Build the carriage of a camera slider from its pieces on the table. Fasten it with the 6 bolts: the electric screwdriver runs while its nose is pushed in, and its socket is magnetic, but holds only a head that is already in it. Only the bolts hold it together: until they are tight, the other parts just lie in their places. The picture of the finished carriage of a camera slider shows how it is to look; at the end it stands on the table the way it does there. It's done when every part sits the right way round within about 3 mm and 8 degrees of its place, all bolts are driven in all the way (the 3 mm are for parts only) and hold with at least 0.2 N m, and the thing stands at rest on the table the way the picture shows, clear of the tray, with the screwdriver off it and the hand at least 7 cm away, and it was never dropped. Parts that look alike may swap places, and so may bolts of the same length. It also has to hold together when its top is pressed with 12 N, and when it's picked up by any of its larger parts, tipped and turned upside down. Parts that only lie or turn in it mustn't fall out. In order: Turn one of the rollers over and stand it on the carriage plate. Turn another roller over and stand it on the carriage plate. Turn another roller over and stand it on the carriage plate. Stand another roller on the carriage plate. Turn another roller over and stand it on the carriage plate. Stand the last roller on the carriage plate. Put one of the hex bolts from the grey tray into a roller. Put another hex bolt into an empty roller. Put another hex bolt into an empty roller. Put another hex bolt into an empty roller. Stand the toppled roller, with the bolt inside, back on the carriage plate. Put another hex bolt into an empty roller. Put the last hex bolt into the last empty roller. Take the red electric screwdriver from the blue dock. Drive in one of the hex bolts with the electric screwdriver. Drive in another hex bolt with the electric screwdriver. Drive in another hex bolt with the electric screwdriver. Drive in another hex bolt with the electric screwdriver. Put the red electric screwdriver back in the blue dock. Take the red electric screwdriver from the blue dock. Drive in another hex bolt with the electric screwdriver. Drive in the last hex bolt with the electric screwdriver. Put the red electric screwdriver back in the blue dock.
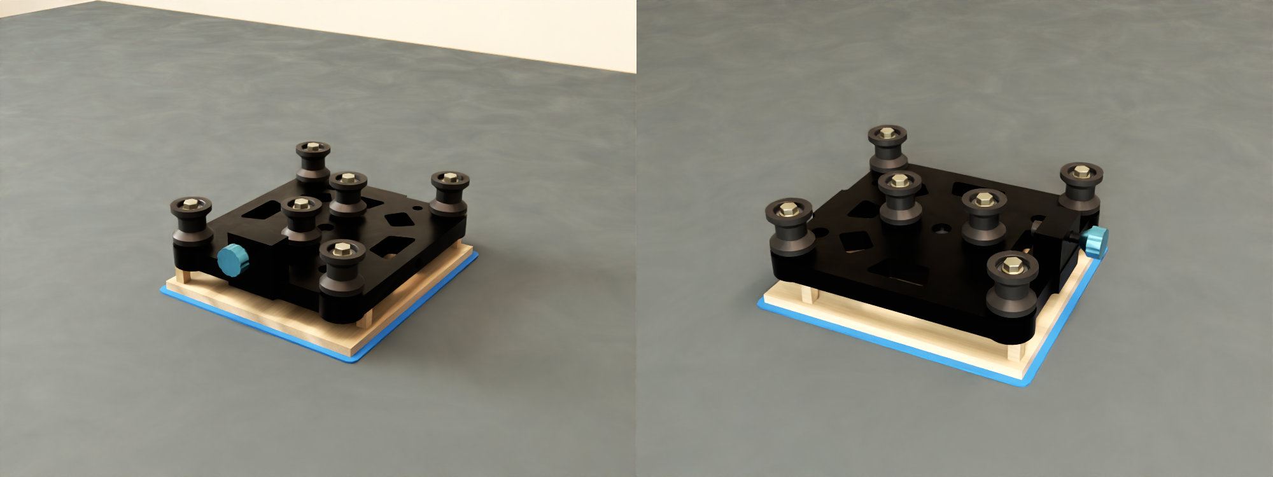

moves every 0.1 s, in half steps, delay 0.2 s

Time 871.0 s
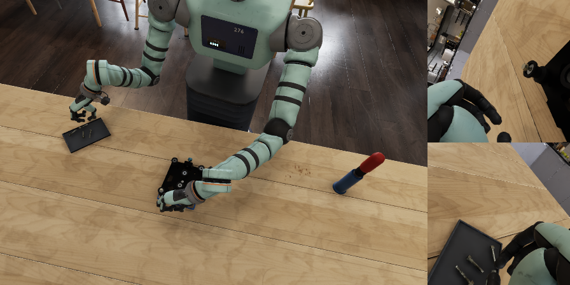C557 R402681387504599490405501470001t515529590i515550592m505537563e448683452 L484682306483596476598518501005t514473590i515447591m505464562e567656365

R501496502
hold
hold
hold
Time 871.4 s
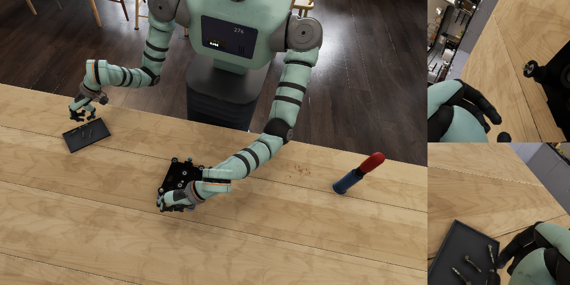C557 R401681387504599489404501473001t515529590i515550592m505537563e449683452 L484682306483595476598518501005t514473590i515447591m505464562e567656365

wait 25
R503498501
R502502499
R501510497
R499526494
R498538490500498500500
R498542490
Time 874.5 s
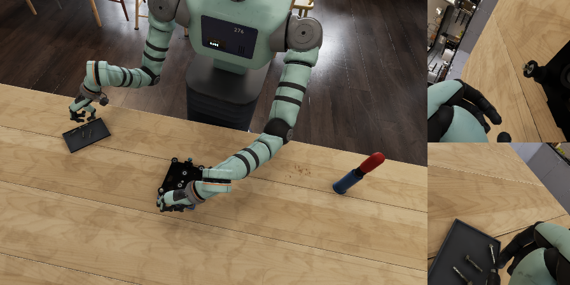C557 R401682387504599489404501473001t515529590i515550592m505537563e448683452 L484682306483595476598518501005t514473590i515447591m505464562e567656365

R501542491498498501500
R501534497
R501524502
R501516502e492498512
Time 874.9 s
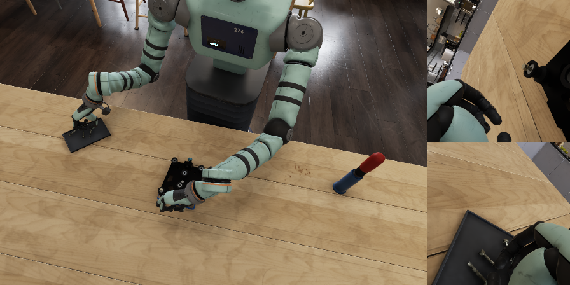C557 R400692384504599489404501472001t515529590i515550592m505537563e447683457 L484682306483596476598518501005t514473590i515447591m505464562e567656365

R503510501
R503504501
R501504502
hold
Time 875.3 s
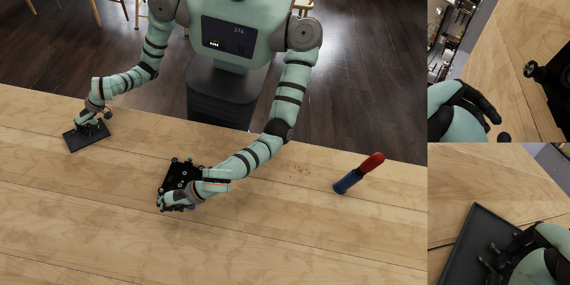C557 R400696384504599488404500472001t515529590i515550591m505537563e446683460 L484682306483595476598518501005t514473590i515447591m505464562e567656365

hold
Ri499500501
hold
hold
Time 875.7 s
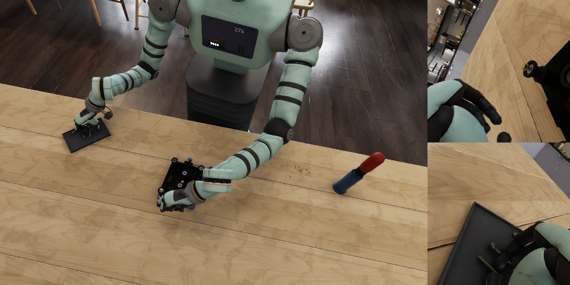C557 R400696384503599488404500472001t515529590i516550591m505537563e446683461 L484682306483595476598518501005t514473590i515447591m505464562e567656365

Rt500502500i500498501
R503502501t500503499i500498499m500500499
Rt500505498i501496498m500500497
Rt500505498i501496498
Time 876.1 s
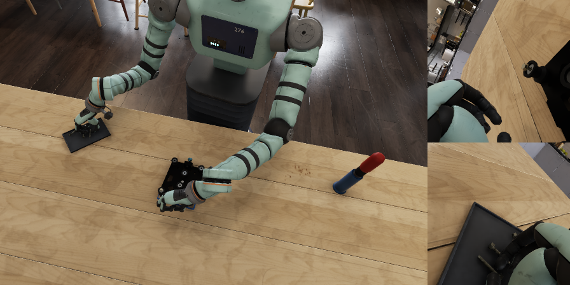C557 R400696384503599488404500472001t515529590i515549592m505537563e446683461 L484682306483595476598518501005t514473590i515447591m505464562e567656365

R501498502t500504498m500500497
R501496502t500503499m500500497
R501498502
R501500502i500497499m500500497
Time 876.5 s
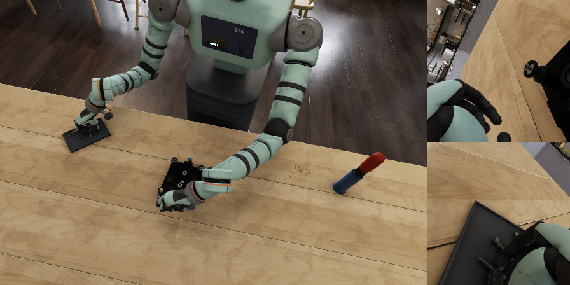C557 R400697384504599488404500472000t515533589i516546590m505537560e446683461 L484682306483596476598518501005t514473590i515447591m505464562e567656365

hold
Rm500500497
Rt500503499
R501502502m500501498 L501496502
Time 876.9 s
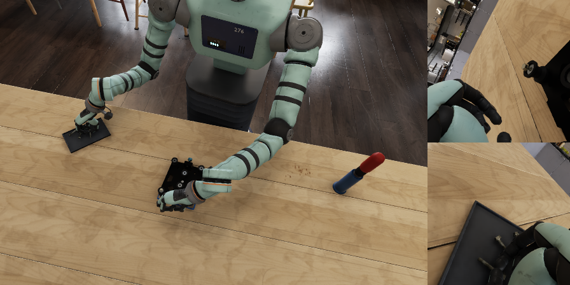C557 R400697384504599488404501472000t515534589i516546590m506537556e446683461 L484682306483595476598518501005t514473590i515447591m505464562e567656365

hold
R501500502m500501499
Rt500502500
hold
R501502502
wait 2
Ri500498500m500500501
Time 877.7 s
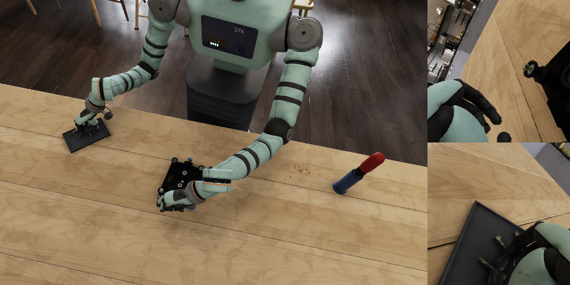C557 R400697384504599488404501472000t515534589i516545590m506538553e446683461 L484682306483595476598518501005t514473590i515447591m505464562e567656365

hold
Re599518436
Rm500499501
R507502501e525504483
R503500501
R501496502e485498506
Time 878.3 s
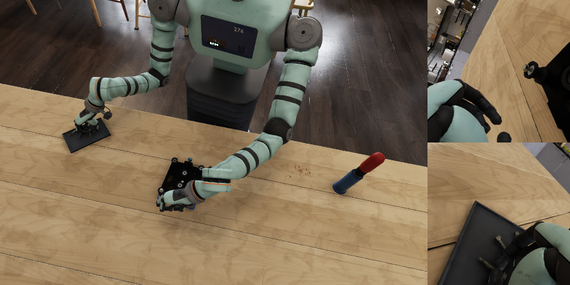C557 R400697384505599488404501471000t515534589i516545590m506538554e458685453 L484682306483595476598518501005t514473590i515447591m505464562e567656365

R501492502
R501484502e484496503
R501476502e480496500
R503474501
